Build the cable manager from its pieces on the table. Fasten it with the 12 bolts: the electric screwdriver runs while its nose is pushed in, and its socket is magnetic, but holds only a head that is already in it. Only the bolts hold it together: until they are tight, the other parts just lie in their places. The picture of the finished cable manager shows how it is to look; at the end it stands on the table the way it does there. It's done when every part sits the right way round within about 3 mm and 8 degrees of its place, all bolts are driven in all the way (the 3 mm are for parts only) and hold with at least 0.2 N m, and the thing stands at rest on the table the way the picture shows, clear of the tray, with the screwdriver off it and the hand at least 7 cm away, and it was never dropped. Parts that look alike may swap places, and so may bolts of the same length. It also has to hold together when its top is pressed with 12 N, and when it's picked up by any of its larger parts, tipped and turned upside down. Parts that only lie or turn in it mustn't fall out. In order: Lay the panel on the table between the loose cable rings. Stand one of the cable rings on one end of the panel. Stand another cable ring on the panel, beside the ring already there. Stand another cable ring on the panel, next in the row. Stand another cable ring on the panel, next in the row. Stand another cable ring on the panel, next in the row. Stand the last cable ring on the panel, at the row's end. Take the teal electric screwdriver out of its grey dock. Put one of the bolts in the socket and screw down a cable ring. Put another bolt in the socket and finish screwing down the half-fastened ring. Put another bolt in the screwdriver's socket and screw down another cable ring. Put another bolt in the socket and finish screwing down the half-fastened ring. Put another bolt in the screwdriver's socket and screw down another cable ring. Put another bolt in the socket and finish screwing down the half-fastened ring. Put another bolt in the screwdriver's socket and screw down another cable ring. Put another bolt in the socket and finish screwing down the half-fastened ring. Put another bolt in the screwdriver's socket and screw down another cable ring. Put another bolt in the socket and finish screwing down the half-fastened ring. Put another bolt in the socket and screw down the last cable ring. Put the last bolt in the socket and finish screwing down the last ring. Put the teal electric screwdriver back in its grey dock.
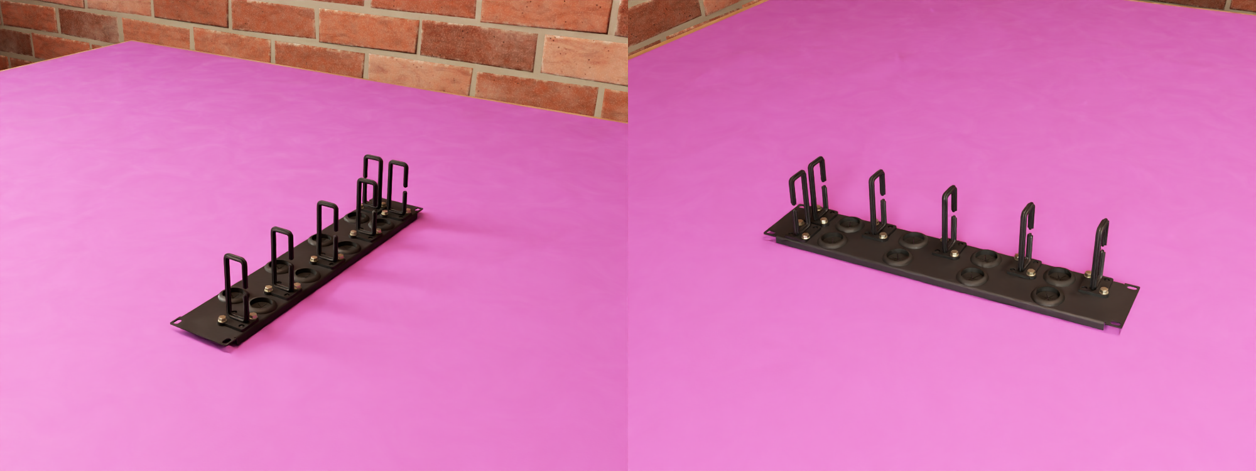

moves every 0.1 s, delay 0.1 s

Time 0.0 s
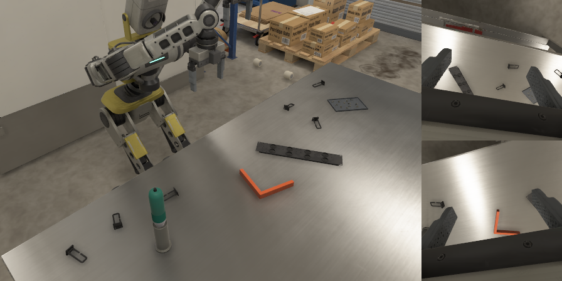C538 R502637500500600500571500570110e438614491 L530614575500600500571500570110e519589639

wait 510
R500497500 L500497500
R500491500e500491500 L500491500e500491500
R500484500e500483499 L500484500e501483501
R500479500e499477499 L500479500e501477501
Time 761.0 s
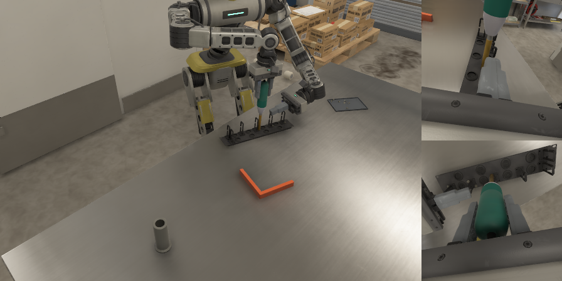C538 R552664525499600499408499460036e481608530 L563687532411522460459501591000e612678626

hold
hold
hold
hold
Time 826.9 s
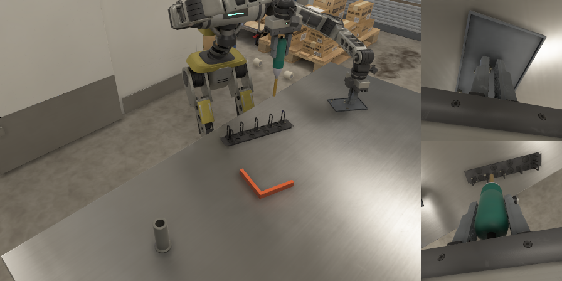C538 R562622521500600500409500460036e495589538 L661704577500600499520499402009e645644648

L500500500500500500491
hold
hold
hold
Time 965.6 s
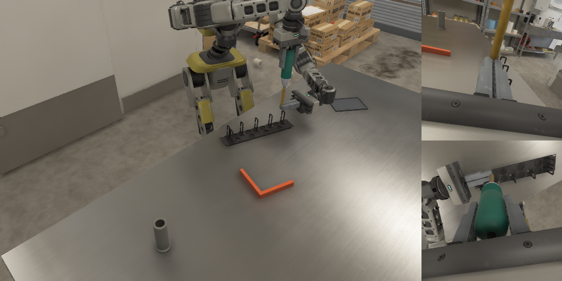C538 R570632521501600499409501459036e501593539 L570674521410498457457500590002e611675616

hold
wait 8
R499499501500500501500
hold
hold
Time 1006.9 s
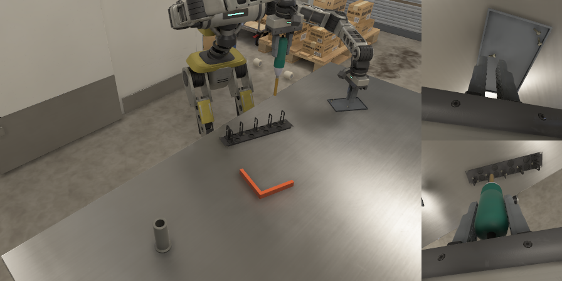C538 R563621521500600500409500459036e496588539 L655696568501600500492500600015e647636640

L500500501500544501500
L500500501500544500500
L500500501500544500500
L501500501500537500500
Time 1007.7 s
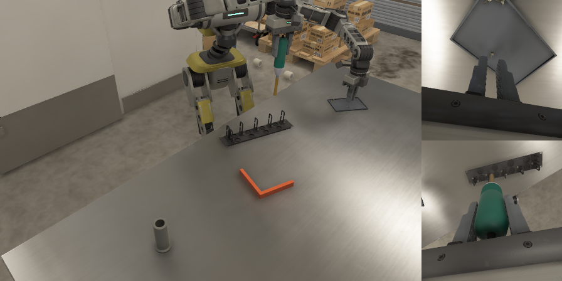C538 R563621521500600500409500459036e496588539 L655696569500600500581500559015e647635640

hold
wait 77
L500500500500500500503
L500503500
L501506500500500500492
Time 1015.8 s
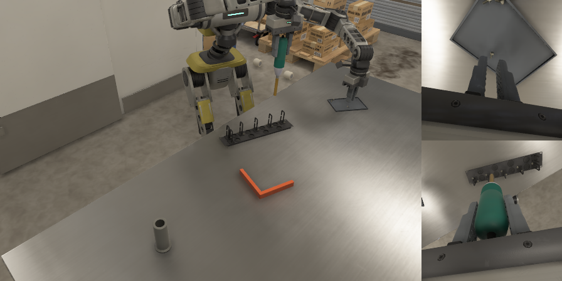C538 R563621521500600500409500459036e496588539 L655696569500600500581500559015e647635640

L501511500
L500513500
L500512500
L500510500
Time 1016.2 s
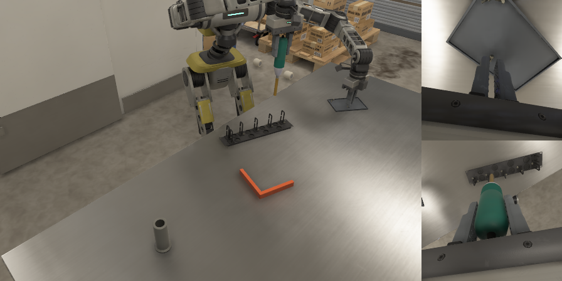C538 R563621521500600500409500459036e496588539 L656700569500600500581500559009e647636640

L500507500
L500505500
L499503501
L499502501
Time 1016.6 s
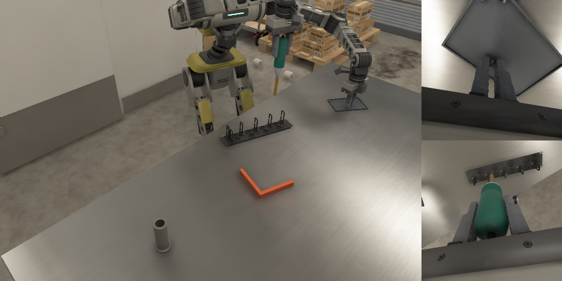C538 R563621521500600500409500459036e496588539 L656704569500600500581500559009e646637639

hold
hold
L500500500500500500491
hold
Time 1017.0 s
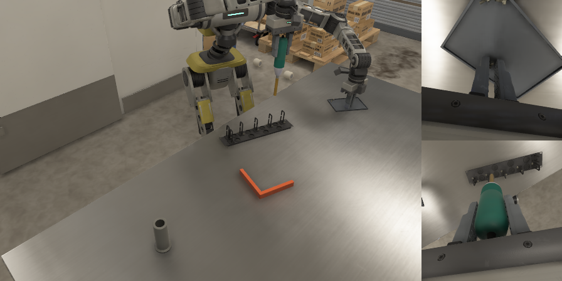C538 R563621521500600500409500459036e496588539 L655704569500600500581500559009e646637640

hold
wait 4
L499500501
L499500502
L499500504
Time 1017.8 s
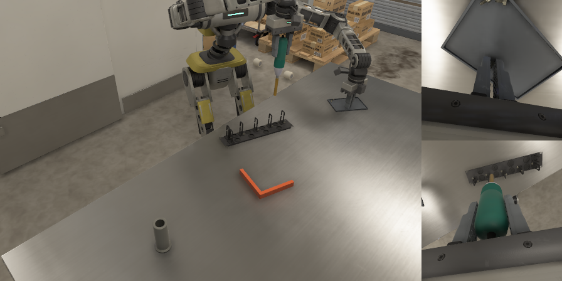C538 R563621521500600500409500459036e496588539 L655704569500600500581500559006e646637640

L499500506
L500500506
L500500504
hold
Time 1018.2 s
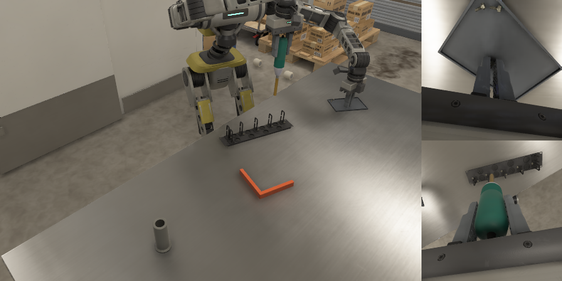C538 R563621521500600500409500459036e496588539 L655704571500600500581500559006e647637642

L499500501500500500514
L500500501500500500503
L500500500
L502500497
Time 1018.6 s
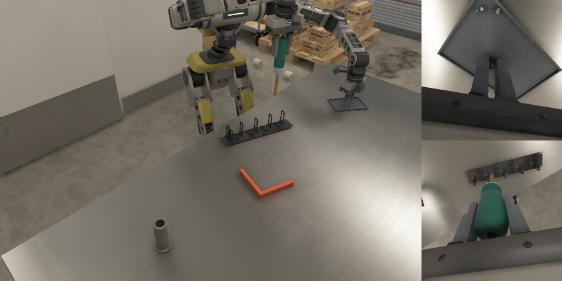C538 R563621521500600500409500459036e496588539 L655705572500600500581500559008e647637642

L503499495
L503499494
L503500495
L503500497
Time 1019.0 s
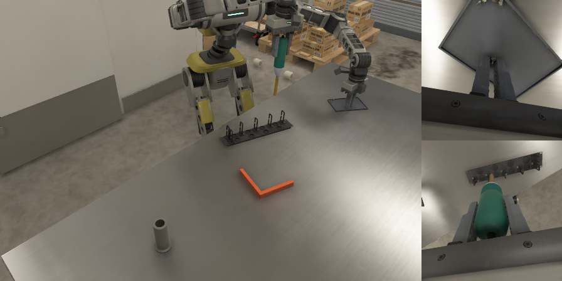C538 R563621521500600500409500459036e496588539 L656704570500600500581500559008e646637640

hold
hold
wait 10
L500501500
L499501500500500500503
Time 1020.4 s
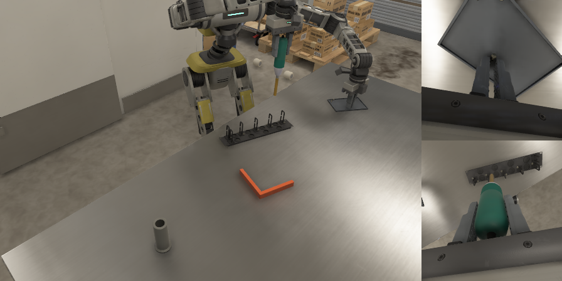C538 R563621521500600500409500459036e496588539 L657704569500600500581500559008e646637640

L499502501500500500503
L499501501500500500497
L499501502
L499501502
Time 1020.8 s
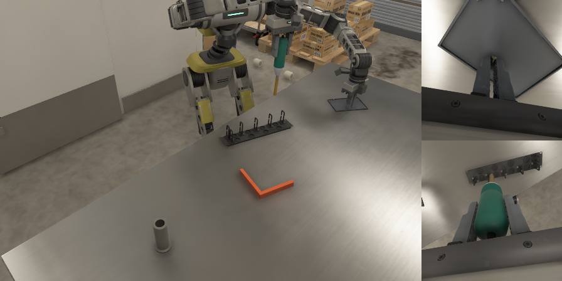C538 R563621521500600500409500459036e496588539 L656705569500600500581500559007e646638640

hold
hold
L500501501
L500501501500500500503
L500501501500500500493
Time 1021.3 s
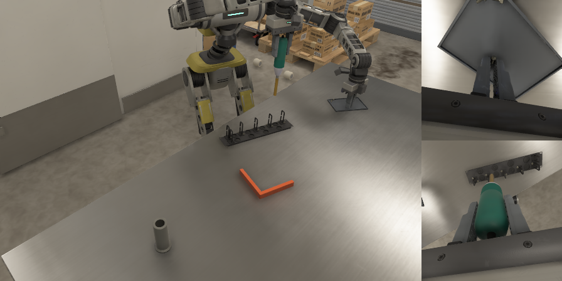C538 R563621521500600500409500459036e496588539 L656705569500600500581500559007e646637640

hold
hold
hold
hold
hold
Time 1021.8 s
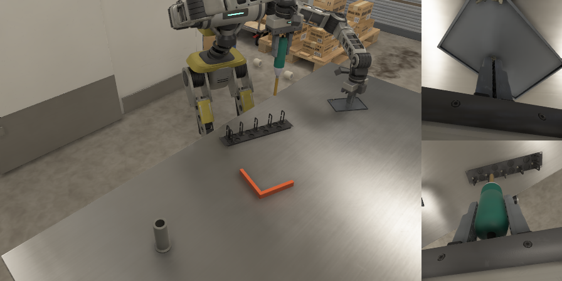C538 R563621521500600500409500459036e496588539 L656705570500600500581500559002e646637640

hold
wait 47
R506502503 L500499500
R518508509 L500495500
R522511511 L496489497499498501500
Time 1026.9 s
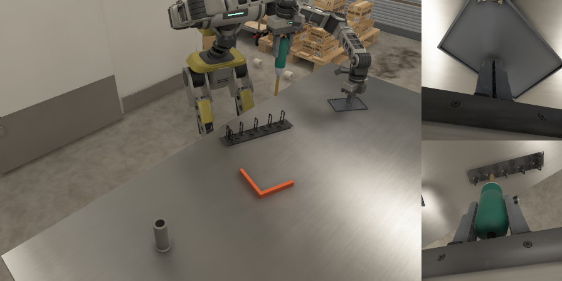C538 R565622521500600500409500459036e497588539 L656704570500600500581500559002e646637640

R513506507 L488485493498495505500
L477484487497490509500
L465486482495485514500
L457489479495481518500
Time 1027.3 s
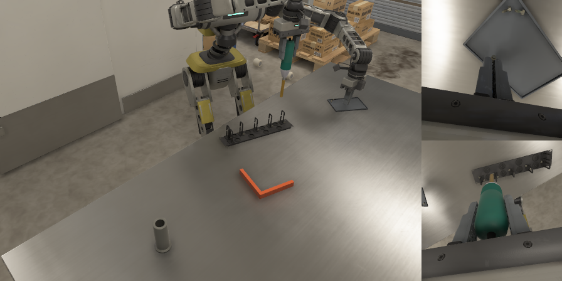C538 R570625524500600500409500459036e502589541 L649698566491599496573510567002e646637640

L454490476496480520500
L454488474497480521500
L455486473498481522500
L455485474499481522500
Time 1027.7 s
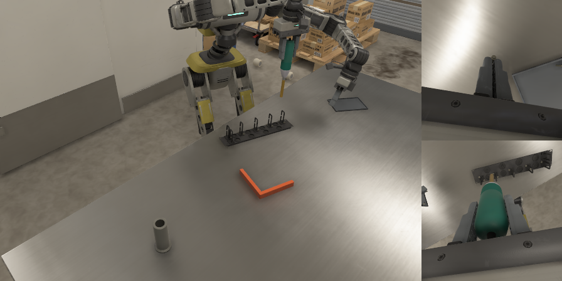C538 R570625524500600500409500459036e502589541 L629693555464592484543532584002e645640637

L453486475500482522500e495508490
L453486475502483523500
L456486474503484524500
L457487474504485524500
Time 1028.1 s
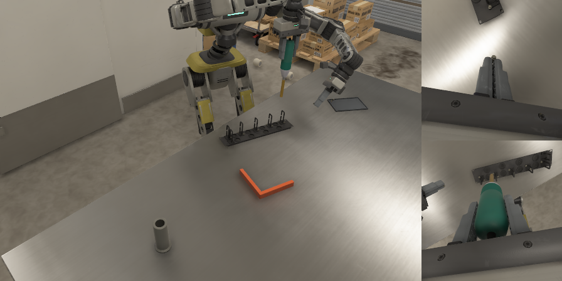C538 R570625524500600500409500459036e502589540 L609687544441576473507538592002e643644632

L457487475505486524500
L456485476506487525500
L456485477507488526500
L457485476507490525500
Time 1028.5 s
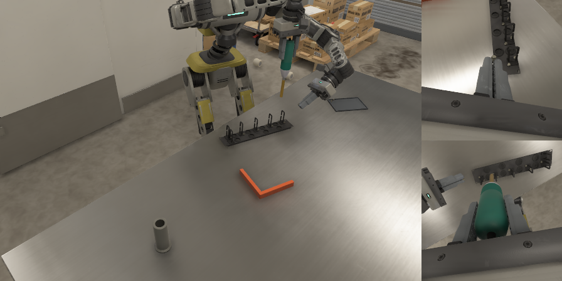C538 R570625524500600500409500459036e502589540 L592682534425556465478529593002e637651625

L457485476507491525500
L462487480507493522500
L474491485505496516500
L485495491503498510500
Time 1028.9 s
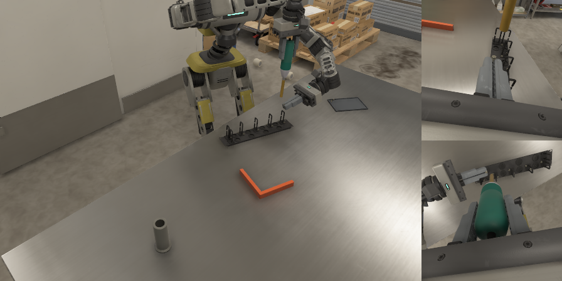C538 R569625524500600500409500459036e502589540 L572675523413528459458504591002e629659618

L494498496
L499499499500499501500
hold
hold
